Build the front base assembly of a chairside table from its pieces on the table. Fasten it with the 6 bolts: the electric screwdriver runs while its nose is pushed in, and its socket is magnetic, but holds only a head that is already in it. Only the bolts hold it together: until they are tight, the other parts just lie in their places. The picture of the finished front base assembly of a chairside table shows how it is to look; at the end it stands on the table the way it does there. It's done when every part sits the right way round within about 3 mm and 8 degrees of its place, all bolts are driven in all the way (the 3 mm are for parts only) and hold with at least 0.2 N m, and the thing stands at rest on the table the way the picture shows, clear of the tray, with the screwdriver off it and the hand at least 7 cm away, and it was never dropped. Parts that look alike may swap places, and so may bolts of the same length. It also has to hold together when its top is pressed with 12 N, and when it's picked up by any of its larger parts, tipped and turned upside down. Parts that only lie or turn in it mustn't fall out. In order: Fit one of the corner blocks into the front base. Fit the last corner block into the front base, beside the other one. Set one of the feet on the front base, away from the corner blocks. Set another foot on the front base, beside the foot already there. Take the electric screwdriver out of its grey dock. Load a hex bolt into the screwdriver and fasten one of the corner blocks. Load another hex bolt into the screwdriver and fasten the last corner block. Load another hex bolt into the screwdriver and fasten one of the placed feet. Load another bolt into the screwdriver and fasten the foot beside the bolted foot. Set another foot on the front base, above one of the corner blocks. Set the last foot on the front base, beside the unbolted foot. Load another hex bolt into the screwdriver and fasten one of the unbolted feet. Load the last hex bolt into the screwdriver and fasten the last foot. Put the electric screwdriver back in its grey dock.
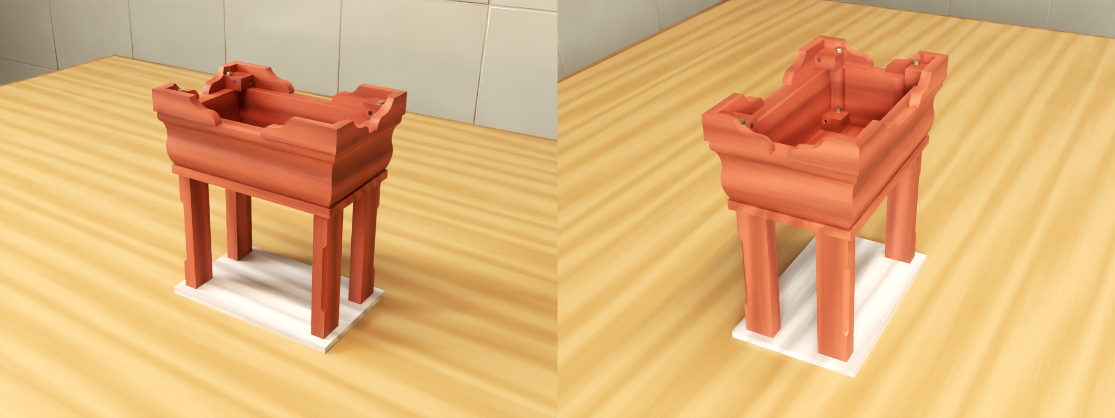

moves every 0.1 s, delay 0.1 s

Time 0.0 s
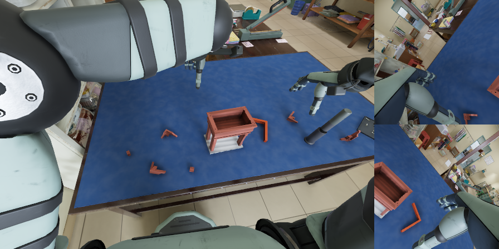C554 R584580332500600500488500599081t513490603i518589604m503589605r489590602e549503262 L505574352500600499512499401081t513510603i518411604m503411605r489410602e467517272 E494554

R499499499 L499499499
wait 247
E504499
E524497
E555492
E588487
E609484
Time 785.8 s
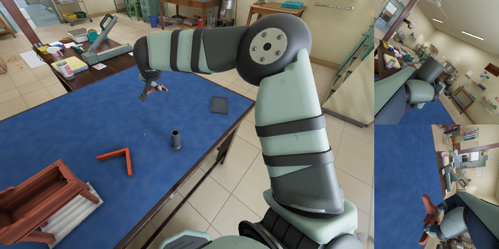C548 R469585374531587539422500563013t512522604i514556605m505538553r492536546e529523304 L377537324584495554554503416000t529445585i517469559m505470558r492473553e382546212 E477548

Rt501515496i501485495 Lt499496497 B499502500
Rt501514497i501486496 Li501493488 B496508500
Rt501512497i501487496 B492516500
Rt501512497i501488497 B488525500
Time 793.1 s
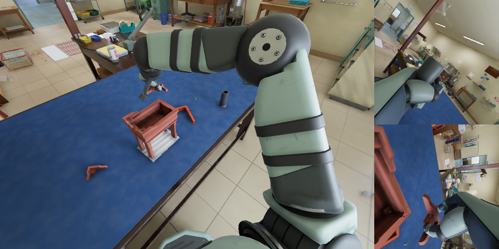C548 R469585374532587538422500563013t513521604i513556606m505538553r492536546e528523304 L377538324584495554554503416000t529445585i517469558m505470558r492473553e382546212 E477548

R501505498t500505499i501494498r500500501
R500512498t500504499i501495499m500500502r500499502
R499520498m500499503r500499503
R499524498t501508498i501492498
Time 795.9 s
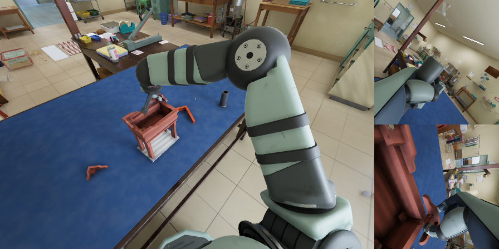C548 R467597374532587538422500563013t512521604i513556605m505538553r492536547e526527307 L377538324584495554554503416000t529445586i517469558m505470558r492473553e382546212 E477548

Rt501511498i502489497
Rt501510498
Rt501509498i501491498
Rt501508498i501492498
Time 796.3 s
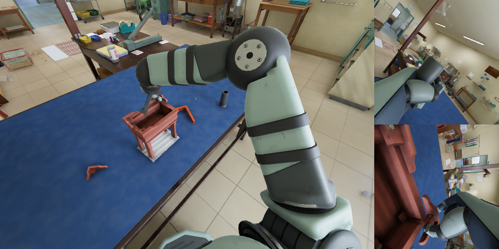C548 R467597374532587538422500563013t512521605i513556605m505538553r492536547e526527307 L377538324584495554554503416000t529445586i517469558m505470558r492473553e382546212 E477548

Rt501507498i501493498 Lm499491490
Rt501506499i501494499m500500501r500499501
Rt501507499m500500502 Lm500491490
Rt501510498i501490498
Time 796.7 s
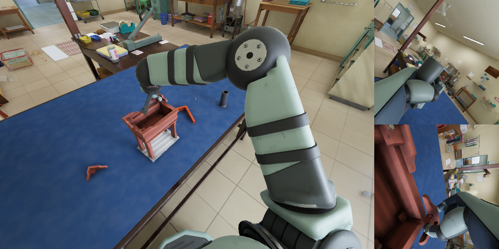C548 R467597374532587538422500563014t512521604i513557606m505537554r492536548e526527307 L377538324584495554554503416000t529445586i517469558m504470558r492473553e382546212 E477548

Rm500500499 Lt499495496
Rt501508498i501492498m500500499
Rt500506499i500494498
Rt500504499i500495499m500500502r500500501
Rr500500502
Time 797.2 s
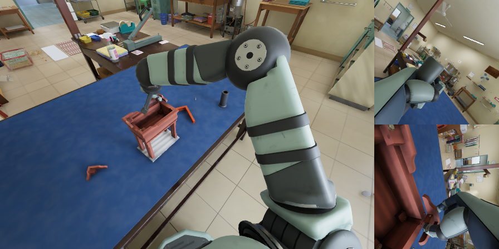C548 R467597374532587538422500563014t513521605i513556606m506537554r492535548e526527307 L377538324584495554554503416000t529445585i517469558m504470558r492473553e382546212 E477548

Rt501506499i501494499m500500503
Li502493489
Rt501505499 Lt499496498
Rt500505499
Ri501495499 Lt499497499r498490491
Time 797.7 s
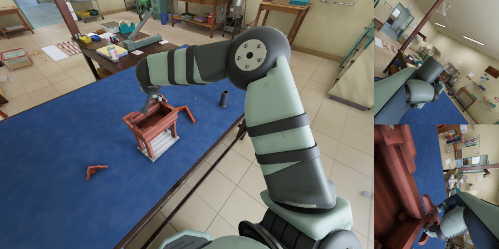C548 R467597374532587538422500563014t513521605i513557606m506537557r492535550e526527307 L377538324584495554554503416000t529445585i517469559m504470558r492473553e382546212 E477548

Rt500504499r500499501 Lt499499500
Ri500495499m500499501 Lt499500500i501493488
hold
R502500499t500506499i500494498 Lt499498499
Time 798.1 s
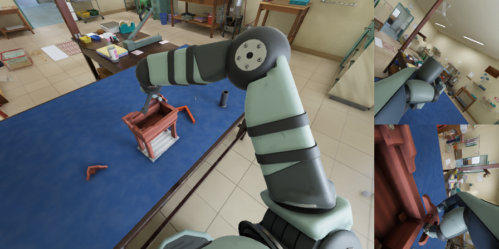C548 R467597374532587538422500563014t513520604i513557606m506537557r492534551e526527307 L377538324584495554554503416000t529446586i517469559m504470558r492473553e382546212 E477548

R502502500501500501500t500508499i501492498m500500499r500500499 Lr500490491
R501504501502500501500m500501498r500501499 Lt499497498
R501505502502500501500t501511497i502490497m500500498r500501498 Lm501491489
R501504501t501510498m500500498r500501498 Lr499489492
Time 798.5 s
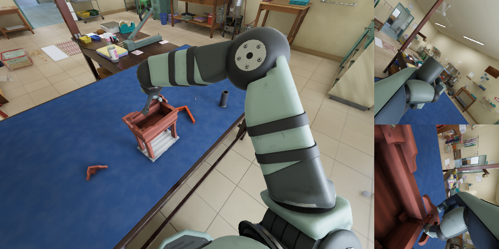C548 R467599374531587539422499563014t512521605i513556605m506537557r492535550e526528308 L377538324584495554554503416000t529447586i517469558m504470558r492473553e382546212 E477548

R502503500t501509498i501491498m500500498 Lt499497498
R502503500t501510498i501490498r500501498
R501502499t501512497i501488497m500501498 Lt499496498
R501501499
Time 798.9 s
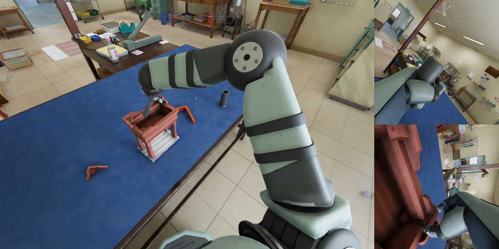C548 R467601375531586540422498563013t512521605i513556605m506537554r492536548e526529308 L377538324584495554554503416000t529446586i517469558m505470558r492473553e382546212 E477548

Rt501510498i501491498
Rt501508498i502492498
Rt501507499i501494499m500500501r500499501 Lm500491489
Rt501505499i501494499m500499502 Lt498496497
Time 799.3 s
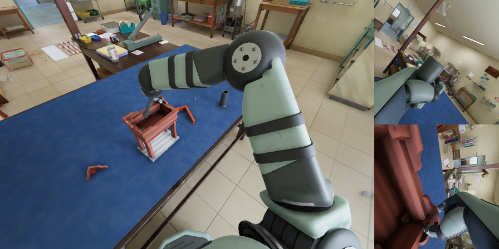C548 R467601375531586540422498563014t512521604i513556606m506538553r492536547e526529309 L377537324584495554554503416000t529446586i517469558m505470558r492473553e382546212 E477548

Ri500495499m500499503r500499502e492496493
Rt500504499i500496499r500499502
Rm500500503r500499503
Lt499497498i501494492m500492492
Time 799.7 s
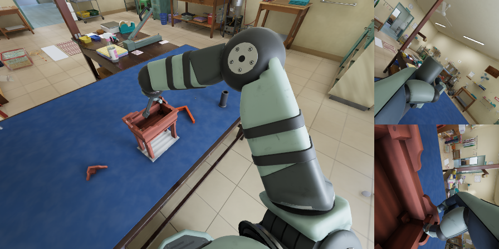C548 R467601375531586540422498563012t513522604i512555605m506537556r492535549e524527306 L377538324584495554555503416000t529445585i517469556m505469556r492471551e382546212 E477548

Ri501496499m500500502r500500502 Li501493492
Rt501505499i501495499
Rt501506499i501494499m500500499r500500499 Lt499496498m499492492
hold
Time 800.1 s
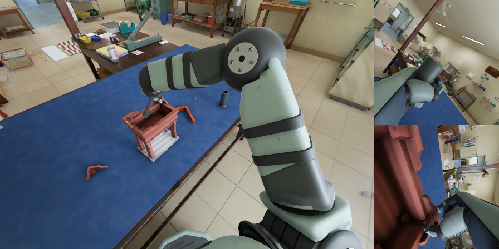C548 R467601375530586540422498563011t512523604i513554605m506537558r492534552e524527306 L377538324584495554554503416000t528444585i517468556m505468556r492470550e382546212 E477548

Rm500500498r500501498
Rt500504500i500496499 Lt500498499
Rt500503500i500497499 Lm500492492
Ri500498499m500500501r500499501
Rt500502499m500500502r500499502 Lt499499499
Ri500499500m500500503r500499502 Lm501492492
Rt500501500r500500502 Li501494493
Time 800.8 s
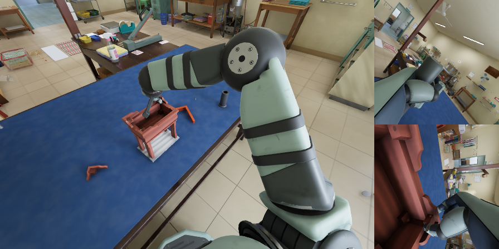C548 R467601375530586540422498563011t512523604i513554605m506537558r492534551e524527306 L377538324584495554554503416000t529445585i517468556m504468556r492470550e382546212 E477548

Ri500499500m500500502r500500502
Lm500494492
Lt500498499
Rm500500501r500500501
Lm500494491
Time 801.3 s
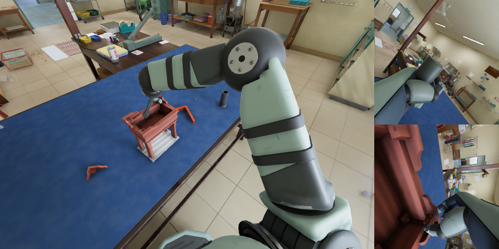C548 R467601375530586540422498563010t512523605i513554605m506537560r492534553e524527306 L377538324584495554554503416000t529445586i517467556m505467556r492470550e382546212 E477548

hold
hold
Rm500500501
hold
Rr500500501
Li500494493
hold
hold
Lr500492495
Lt500499498
hold
Li501494493
hold
Lt500499500
hold
Lr499492495
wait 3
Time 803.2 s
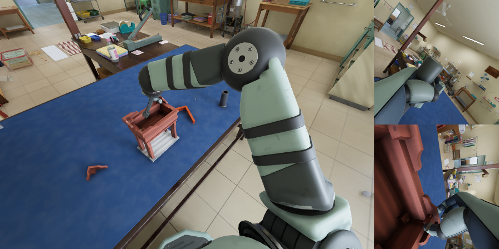C548 R467601375530586540422498563010t512523605i513554605m506537561r492534555e524527306 L377538324584495554554503416000t529445585i517467556m505467555r492470550e382546212 E477548

hold
Li501494494
Rt501500500 Lt499499500
Rt501500500i500499500
Rt500499500i500501500
Ri500502500 Li501495492m500495490
Rt499499500 Lt500497498i501495492m500494491
